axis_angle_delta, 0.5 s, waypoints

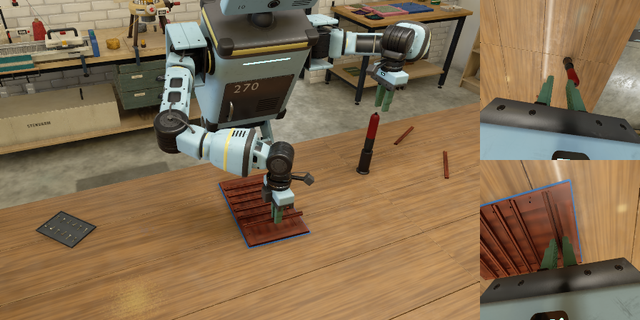R 554 -125 817, 0 1 -100, 100 -4 0, 11. L 431 280 1054, 0 0 -100, -100 3 0, 25. Base. Camera 1305 -531 1604, -77 30 -57, 35 94 1

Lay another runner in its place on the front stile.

right position: 0.0 0.3 -1.3; rotation: 0.20 0.75 0.63 0.1; gripper: 0.0
